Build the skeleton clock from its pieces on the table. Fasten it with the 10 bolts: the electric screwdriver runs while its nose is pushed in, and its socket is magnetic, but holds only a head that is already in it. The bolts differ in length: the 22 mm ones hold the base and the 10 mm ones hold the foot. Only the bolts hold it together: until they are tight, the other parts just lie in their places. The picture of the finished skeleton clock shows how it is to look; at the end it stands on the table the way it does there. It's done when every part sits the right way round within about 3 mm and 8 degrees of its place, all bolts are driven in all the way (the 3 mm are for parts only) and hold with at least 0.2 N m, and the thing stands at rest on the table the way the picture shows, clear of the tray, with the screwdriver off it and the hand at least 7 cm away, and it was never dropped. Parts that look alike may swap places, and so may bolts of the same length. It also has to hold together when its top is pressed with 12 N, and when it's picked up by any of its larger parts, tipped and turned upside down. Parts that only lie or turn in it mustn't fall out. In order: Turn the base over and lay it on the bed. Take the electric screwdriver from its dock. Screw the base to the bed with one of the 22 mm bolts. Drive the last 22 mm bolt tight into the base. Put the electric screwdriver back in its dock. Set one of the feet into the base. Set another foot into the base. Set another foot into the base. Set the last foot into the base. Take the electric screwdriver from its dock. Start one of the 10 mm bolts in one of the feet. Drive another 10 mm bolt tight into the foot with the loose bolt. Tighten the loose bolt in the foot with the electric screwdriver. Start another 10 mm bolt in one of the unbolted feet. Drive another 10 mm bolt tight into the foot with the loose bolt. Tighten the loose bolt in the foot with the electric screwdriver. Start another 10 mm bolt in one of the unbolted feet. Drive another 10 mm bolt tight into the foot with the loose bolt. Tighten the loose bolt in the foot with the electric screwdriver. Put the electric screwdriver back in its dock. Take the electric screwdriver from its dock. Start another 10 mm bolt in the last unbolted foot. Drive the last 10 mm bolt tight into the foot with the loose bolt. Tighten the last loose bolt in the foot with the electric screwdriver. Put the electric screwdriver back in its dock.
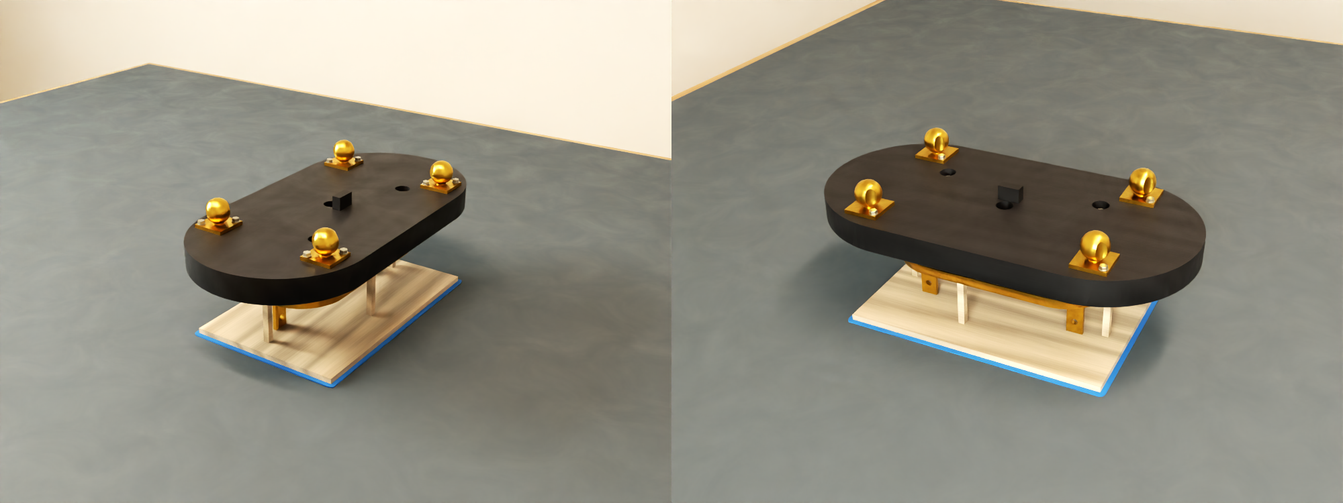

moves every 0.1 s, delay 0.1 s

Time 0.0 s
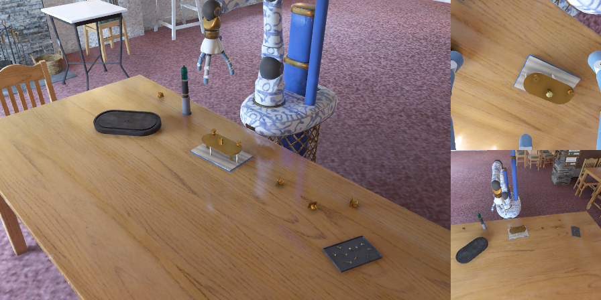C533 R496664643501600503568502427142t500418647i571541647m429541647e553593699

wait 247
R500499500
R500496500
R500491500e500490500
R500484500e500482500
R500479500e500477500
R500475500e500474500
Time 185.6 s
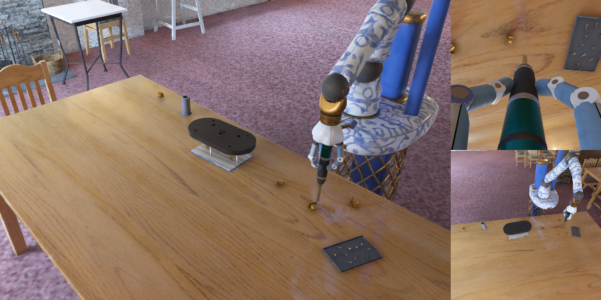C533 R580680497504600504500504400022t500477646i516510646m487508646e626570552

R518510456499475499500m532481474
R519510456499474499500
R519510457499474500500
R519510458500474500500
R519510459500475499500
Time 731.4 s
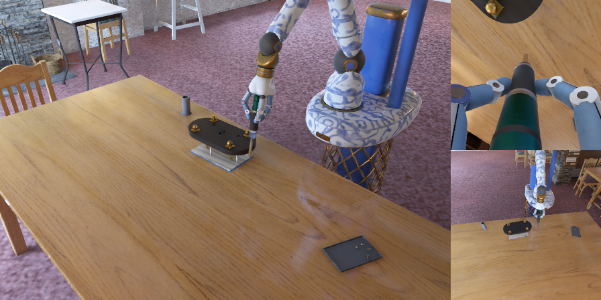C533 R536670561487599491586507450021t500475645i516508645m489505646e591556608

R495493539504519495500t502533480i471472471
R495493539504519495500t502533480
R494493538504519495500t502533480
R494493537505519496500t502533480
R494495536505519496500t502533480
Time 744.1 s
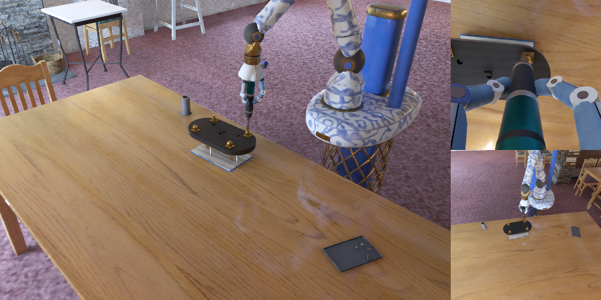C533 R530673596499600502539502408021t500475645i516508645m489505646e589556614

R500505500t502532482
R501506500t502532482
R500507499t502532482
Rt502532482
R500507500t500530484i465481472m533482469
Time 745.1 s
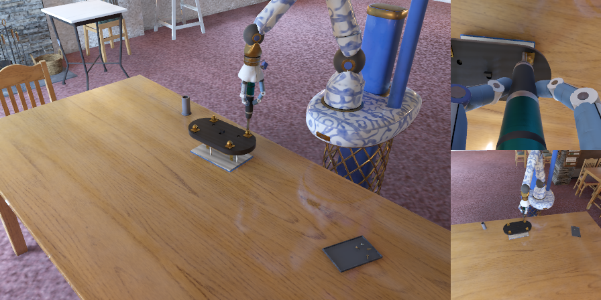C533 R530674597499600503539503408020t500476645i515510645m489505645e589557614

hold
R501509500
hold
R500509499
R500510499
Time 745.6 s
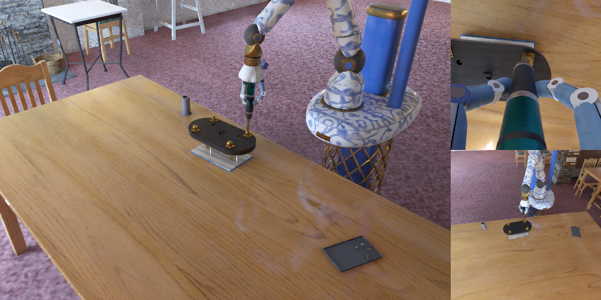C533 R531674597499600503539503408020t500476645i515510645m489505645e589557614

hold
hold
R501510499
hold
R501510500
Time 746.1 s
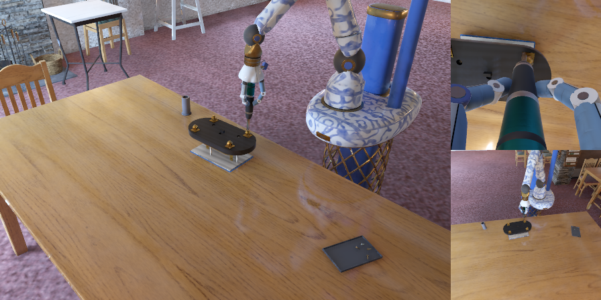C533 R530674596499600503539503408020t500476645i515510645m490505645e589557614

Rm529480471
Ri461481471m526479472
Ri462480471
hold
hold
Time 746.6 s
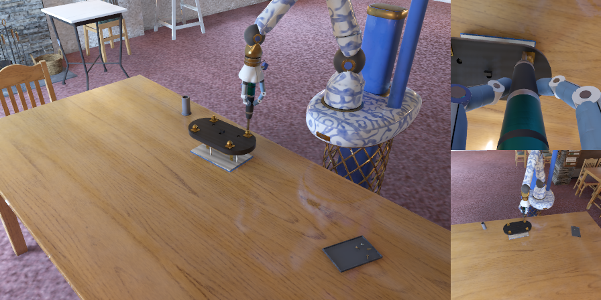C533 R530674596498600502540503408020t500476644i517510645m494507644e589557614

hold
hold
hold
hold
hold
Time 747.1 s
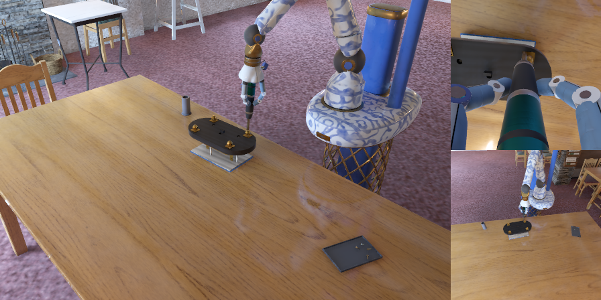C533 R530674596498600502540503408020t500476644i517510645m494507644e589557614

hold
hold
hold
hold
hold
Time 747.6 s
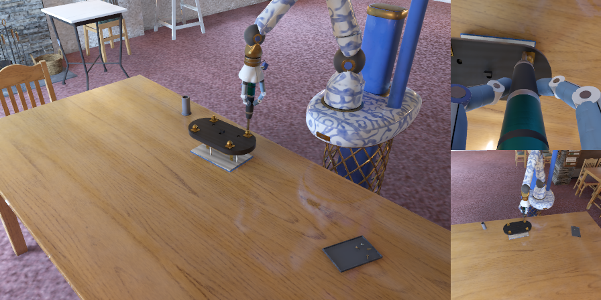C533 R530674596498600502539503408020t500476644i517510645m494507644e589557614

R501507500
R501503500
R501499500
R501495500
R501494500
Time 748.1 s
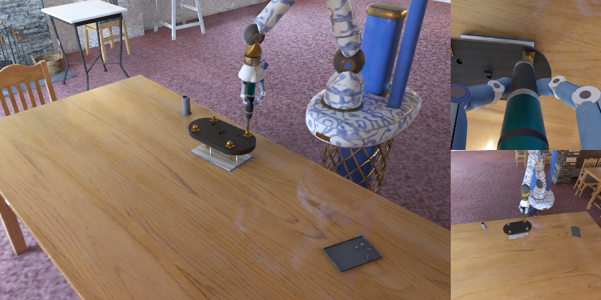C533 R530674596499600502539503408020t500476644i517510645m494507644e590557614

R501491500
R501485500t500530484m529480470
R500485500
R499488500
R499491500i465478471
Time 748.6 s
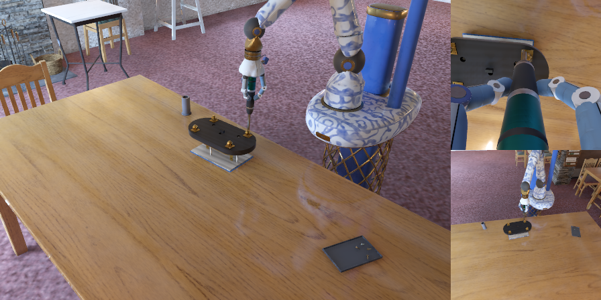C533 R531668596499600502539502408020t500476645i516511645m493507644e593555613

R500494500
hold
hold
Rm530481470
hold
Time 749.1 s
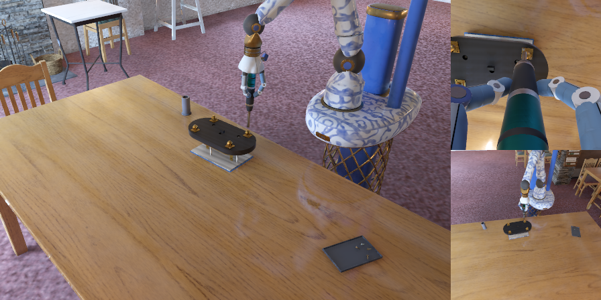C533 R530666597500600501539501408020t500476645i516511645m493507644e594555613

hold
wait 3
Ri466477471
hold
hold
hold
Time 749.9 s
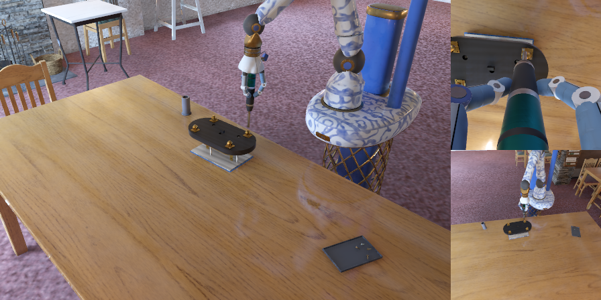C533 R530666597500600501539501408020t500476645i517510645m494507644e594555613

hold
R500497498
R500495496
R499496492500500499500
R499499488501500498500
R498506487501500498500
R498511488501500498500
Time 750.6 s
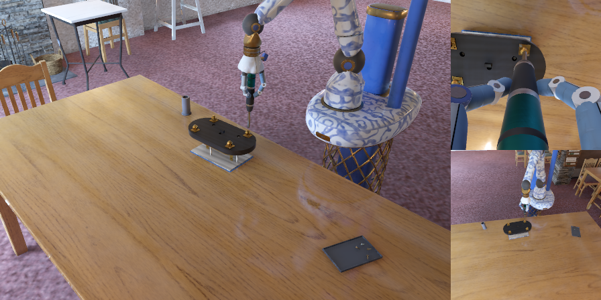C533 R530665593501600502539501408020t500476645i517510645m494507644e593555612

R499510493
R499507496
R500503499
hold
hold
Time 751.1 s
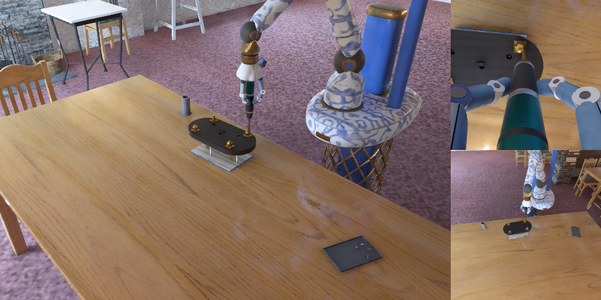C533 R529670589503600503539502408020t500476645i517510645m494507644e588557612

hold
hold
hold
hold
hold
hold
hold
hold
hold
Ri466477471
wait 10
Ri466476471
hold
hold
R500499500
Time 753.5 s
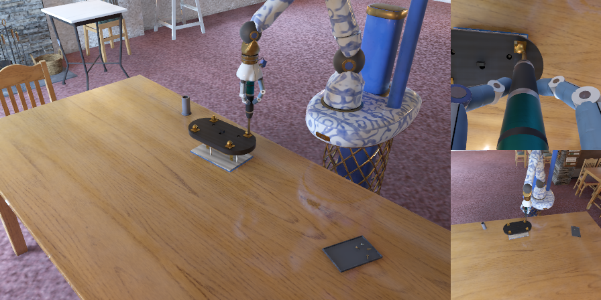C533 R529670589503600503539501408020t500476645i517510645m494507644e588557612

R499501500
R499503500
R499503500
R500502500
R500501499
R500502499
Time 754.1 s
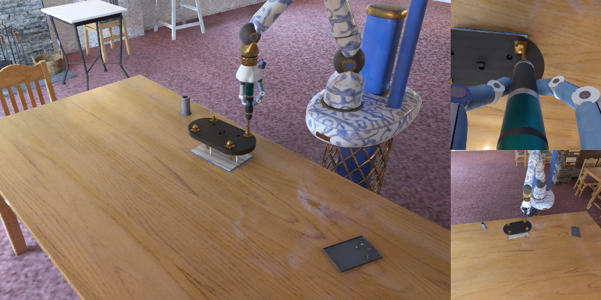C533 R529671589503600503539501408020t500476645i517510645m494507644e587557613

R500504500
R500505500
R500506500
R500505500
R501504500
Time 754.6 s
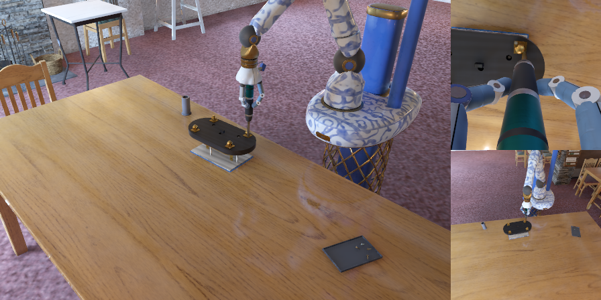C533 R529673589503600503539502408020t500476645i517510645m494508644e585558613

R501505500
R500505500
R500506500m528480471
hold
R501507500
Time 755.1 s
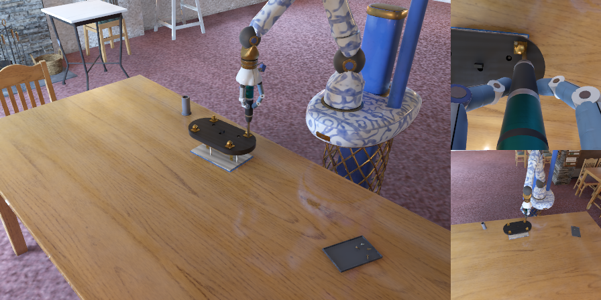C533 R529674589503600503539502408020t500476645i517510645m494508644e585558613

hold
Ri464479471
hold
R500507501
hold
